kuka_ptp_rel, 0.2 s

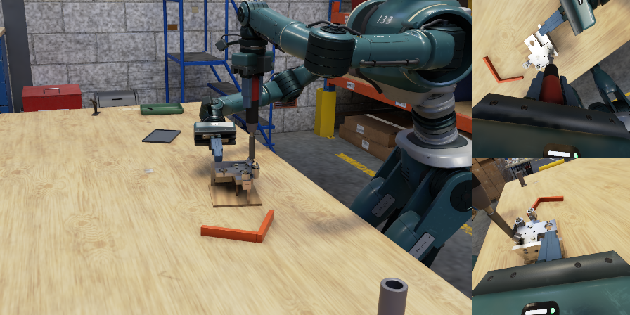R joints 52 15 -61 60 117 -57 98, 528 69 844, -6 93 -37, 100 7 0, 0. L joints 90 29 -80 99 -88 101 28, 446 91 991, 0 0 -100, -68 -74 0, 31. Torso joints 363. Base. Camera 585 1378 1267, -7 -95 -31, -100 7 1

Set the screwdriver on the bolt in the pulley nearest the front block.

R: PTP_REL {A1 0.54, A2 0.49, A3 -0.11, A4 1.17, A5 -0.08, A6 0.12, A7 1.27}
L: PTP_REL {A1 1.67, A2 0.10, A3 -0.89, A4 -0.20, A5 1.43, A6 -0.31, A7 -0.07}
L: GRIP(0.2)
SET_torso({t1 -7.8})
